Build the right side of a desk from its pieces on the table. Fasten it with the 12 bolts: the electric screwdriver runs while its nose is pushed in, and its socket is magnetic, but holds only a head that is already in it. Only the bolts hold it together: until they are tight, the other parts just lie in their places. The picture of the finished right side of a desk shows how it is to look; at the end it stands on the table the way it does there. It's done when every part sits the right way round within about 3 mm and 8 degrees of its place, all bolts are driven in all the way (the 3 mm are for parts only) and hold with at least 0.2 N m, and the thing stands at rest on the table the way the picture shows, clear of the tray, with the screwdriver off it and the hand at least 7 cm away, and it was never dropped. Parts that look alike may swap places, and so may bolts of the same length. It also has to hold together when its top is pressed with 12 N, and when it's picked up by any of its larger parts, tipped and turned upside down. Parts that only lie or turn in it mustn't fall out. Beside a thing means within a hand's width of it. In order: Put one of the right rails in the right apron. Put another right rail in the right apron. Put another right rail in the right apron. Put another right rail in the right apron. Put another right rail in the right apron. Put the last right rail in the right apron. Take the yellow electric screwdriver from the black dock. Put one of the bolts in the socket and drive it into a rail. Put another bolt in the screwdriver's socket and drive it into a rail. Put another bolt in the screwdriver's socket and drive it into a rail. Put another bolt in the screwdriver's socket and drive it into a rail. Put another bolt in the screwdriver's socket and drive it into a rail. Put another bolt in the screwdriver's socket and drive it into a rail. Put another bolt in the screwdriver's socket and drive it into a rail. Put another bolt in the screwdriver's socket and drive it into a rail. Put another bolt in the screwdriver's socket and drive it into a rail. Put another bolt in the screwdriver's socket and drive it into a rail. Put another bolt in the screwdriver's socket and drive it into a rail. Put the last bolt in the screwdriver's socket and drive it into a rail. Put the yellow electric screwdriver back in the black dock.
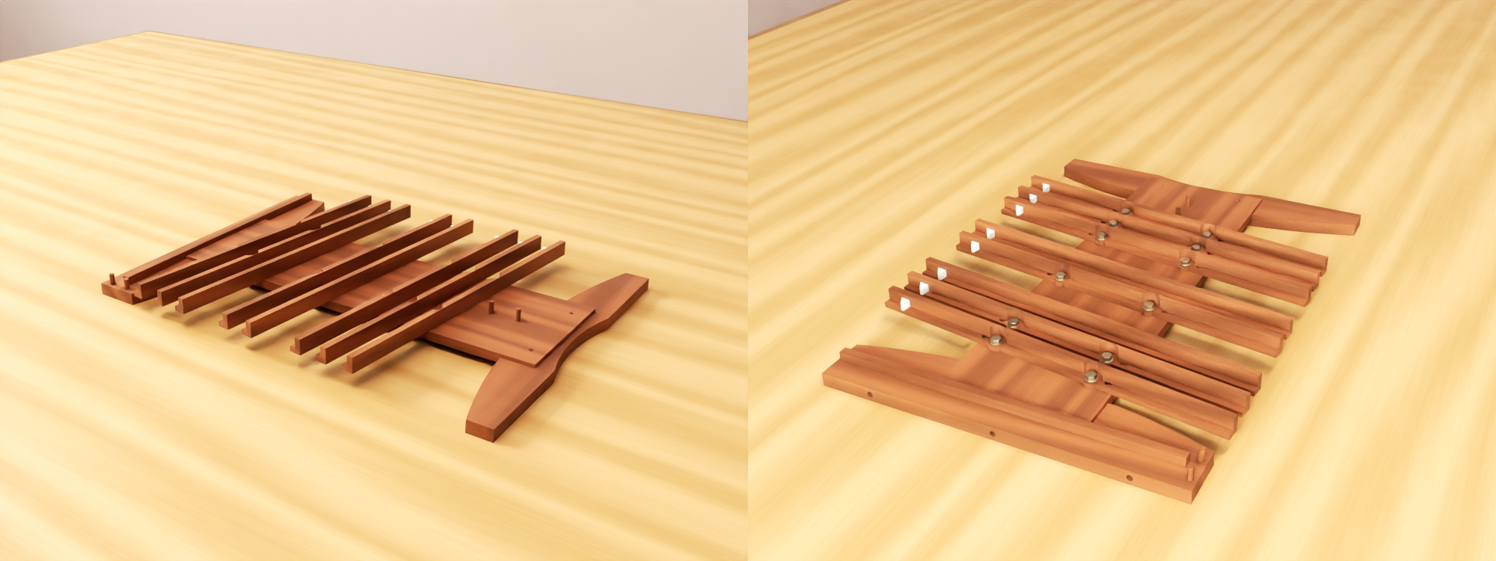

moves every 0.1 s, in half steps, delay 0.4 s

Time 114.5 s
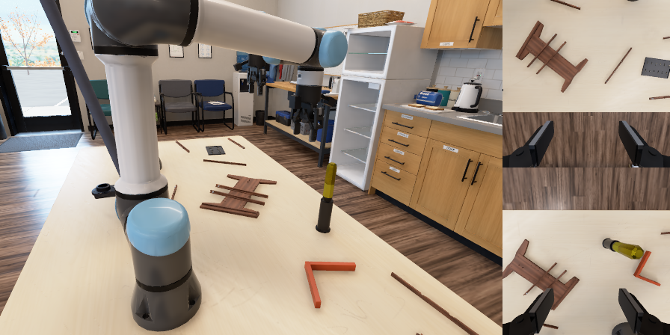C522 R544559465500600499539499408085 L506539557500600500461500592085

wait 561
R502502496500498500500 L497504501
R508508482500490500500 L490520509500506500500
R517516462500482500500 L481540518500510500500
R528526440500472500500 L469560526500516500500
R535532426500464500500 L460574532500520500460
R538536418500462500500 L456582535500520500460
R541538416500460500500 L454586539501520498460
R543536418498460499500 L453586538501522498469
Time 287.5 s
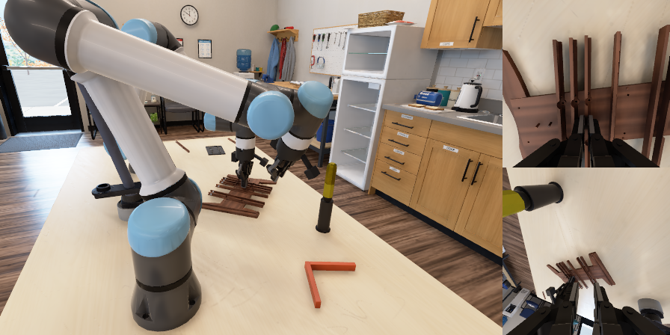C522 R523580438482583552429526435022 L497623512500600500462500408009

L498448523500514500500
L496462553500536500500
L494482578500560500500
L492496593499570502500
L493498595500570500500
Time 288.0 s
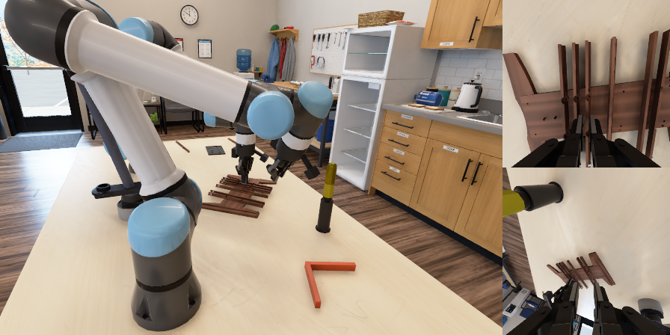C522 R523580439482583552429526435022 L497617513500600500460500408008

L492500597500572500500
L493500600502572501514
L493498600502572501500
L493498600500572500500
L492500597502572501500
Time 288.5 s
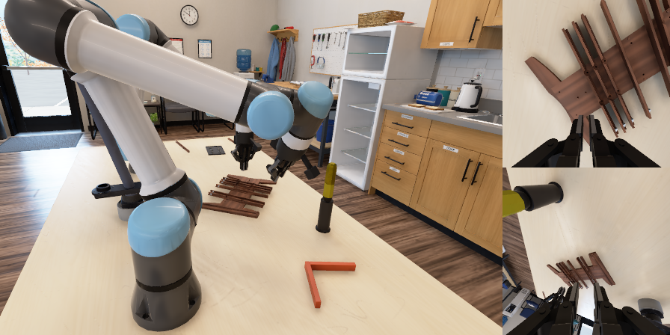C522 R523580438482583552429526435022 L496612533500600499420500440008

L493498595503570499500
L492498597503572499500
L493498600502572501500
L495498601502572501500
L493498600502572501500
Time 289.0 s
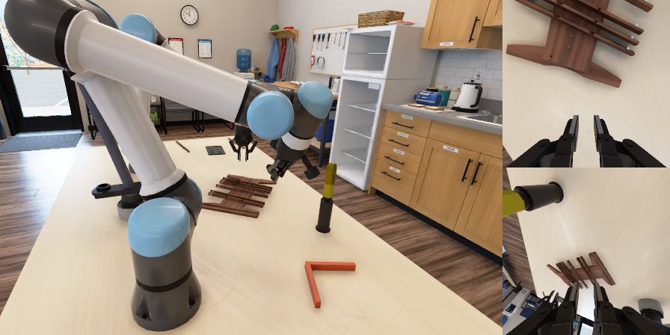C522 R523580438482583552429526435022 L494612561500600499400500505022

L492496597502572501500
L493494595500570500500
L492494597500572500500
L491496599503572499500
L492498602503572499500
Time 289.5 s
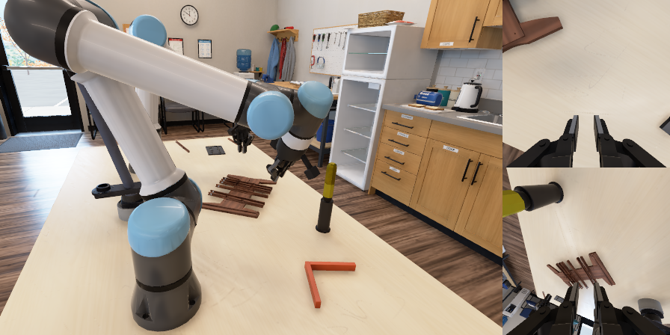C522 R523580438482583552429526435022 L492611588500600500425500567022

L495498601502570501500
L495498601502572501500
L496498599500572500500
L495498596501572498500
L491498594503572499500
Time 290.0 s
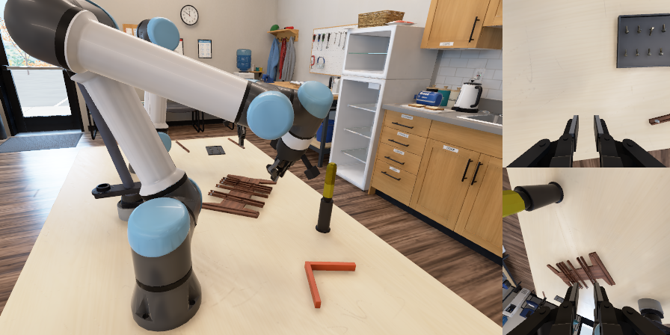C522 R523580438482583552429526435022 L490610615500600500483500599022

L489498595503572499500
L491498594502570501500
L493502586500564500500
L493508571501556498500
L496524544503534499500
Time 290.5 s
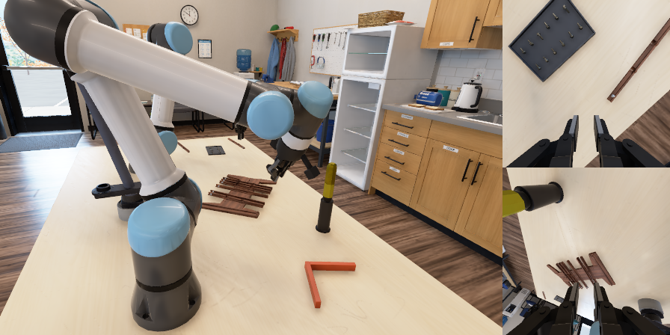C522 R523580438482583552429526435022 L488609642500600500549500587022

L500536520502514501500
L502536505
R500500500 L500524500
L499512497
hold
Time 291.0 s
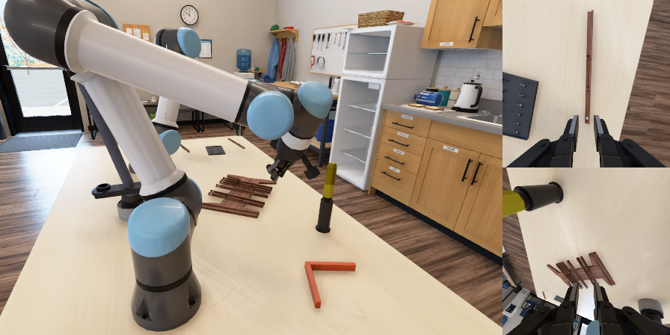C522 R523580438482583552429526435022 L486611662500600500586500550022

hold
hold
hold
hold
hold
hold
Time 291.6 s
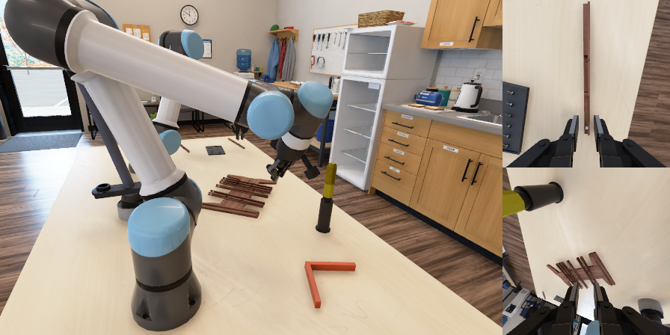C522 R523580438482583552429526435022 L486617663500600500587500549022

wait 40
L500512500
L500528500
L500538500
L498538504
L498532504
L500520500
L501512498
L500508500
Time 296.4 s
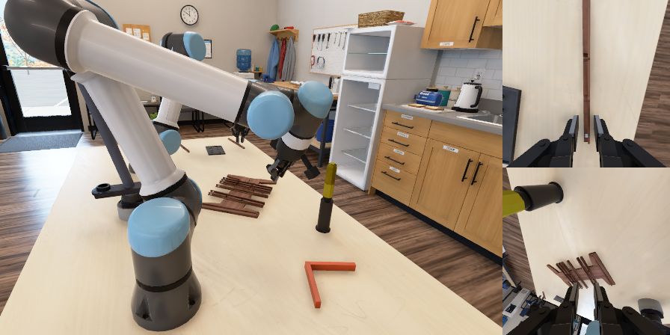C522 R523580438482583552429526435022 L486623663500600500587500549022

L500504500
hold
hold
hold
hold
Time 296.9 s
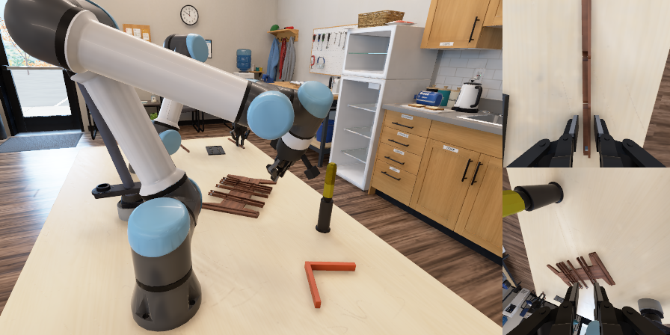C522 R523580439482583552429526435022 L486627663500600500587500549022

hold
L500500500500500500478
hold
hold
hold
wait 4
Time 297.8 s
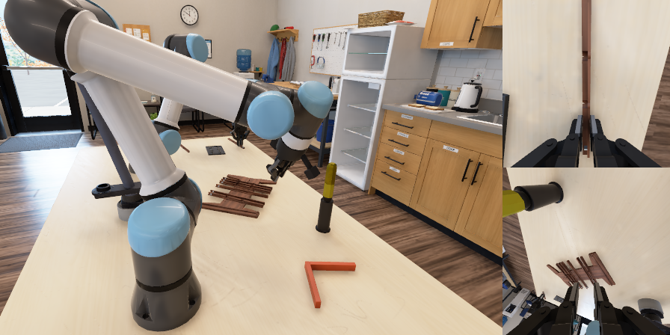C522 R523580438482583552429526435022 L486627663500600500587500549010

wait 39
R499500506498500504500 L500494500
R499502528495502511500 L501474498
R499504552492506518500 L502452496501498498500
R497506575486508527500 L502440490
R498506589484508532500 L505446474499488497500
R499508598483510534500 L508456447498462495500
R498508600480512535500 L511468424498440490500
R498508600478510534500 L513476410495430487500
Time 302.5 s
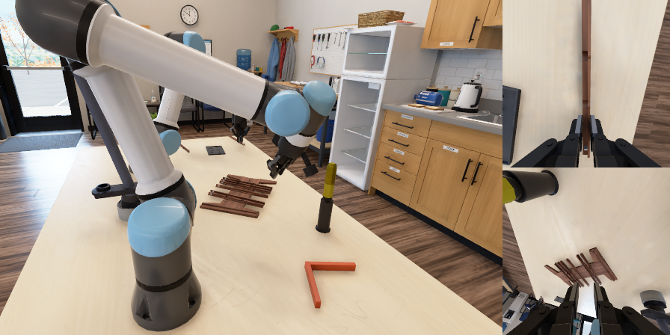C522 R523581446475584549425515436022 L486620662501600501587499550010

R498508600478510534500 L513480401494428484500
R499504596477510532500 L512484398491430485500
R498504595476510531500 L514486399489430486500
R495506601474510530500 L515486397487428485500
R497508601474508530500 L515482397487428485500
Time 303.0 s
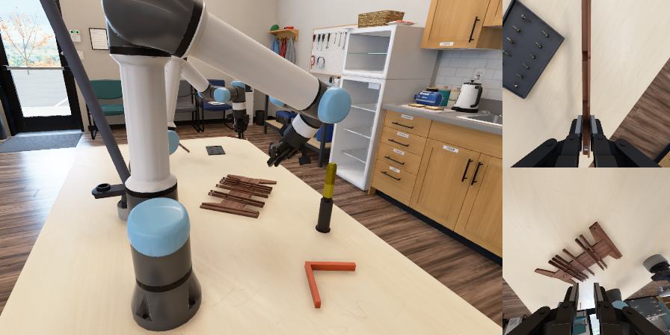C522 R522583473453581535421478443022 L489610644509600501555494584010

R497508601472508529500 L514482399485430485500
R496508599470506528500 L514482403482432486500
R495508601470506528500 L515482402479430484500
R496508599468506528500 L513484401477432483500
R496506599467504525500 L512486398477434483500
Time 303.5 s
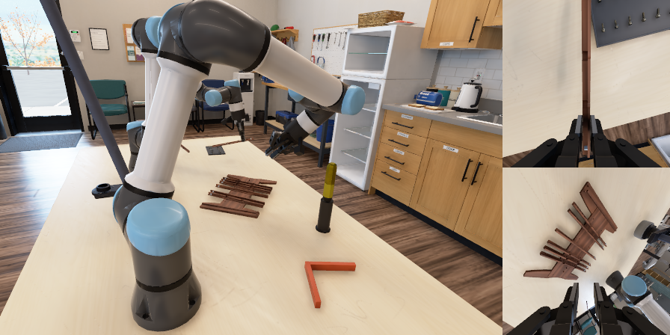C522 R522585500434572520427444460022 L492605616522597502490500599010

R497508597467502525500 L513484396474434484500
R494510589470502524500 L516482394472432485500
R488514567477502518500 L516484398472434485500
R475516537487500510500 L512486403472440485500
R469518515 L510486413472446485500
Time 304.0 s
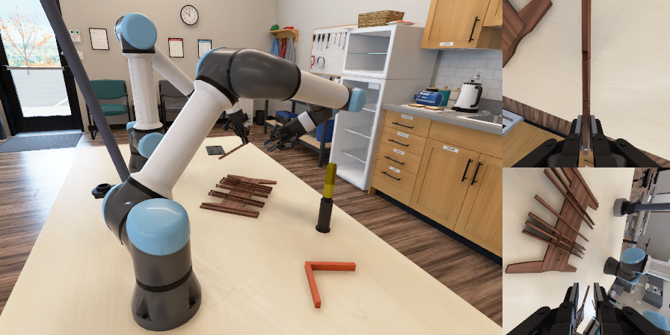C522 R520586527419559503441420485022 L496601588535593503434523571010

R474514504501502503500 L509488430475456487500
R485510500 L510490443480464491500
R494504499 L508492458485472494500
L504494471489482495500
R500498500500500500500 L502498486
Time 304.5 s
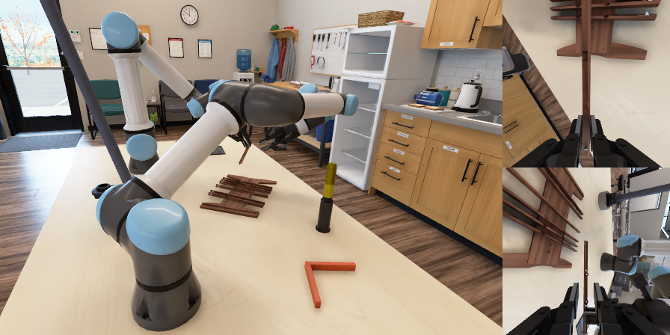C522 R515590540414551495450414497022 L499596562546589503412545517010

L502500496
hold
hold
hold
hold
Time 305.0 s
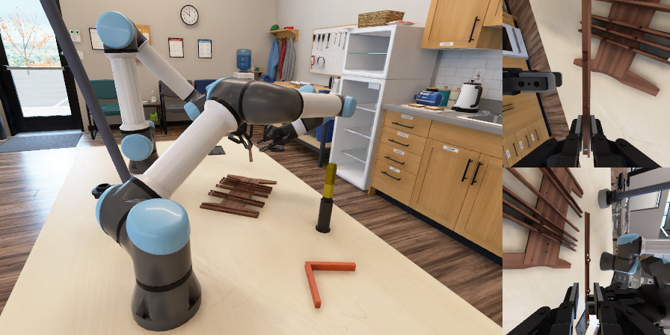C522 R513591540414550496450413498022 L500595554550587502413550496010

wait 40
R494504499
R480514500
R471518501500502500500
R472516499
R477512498
R481510498
R487506499
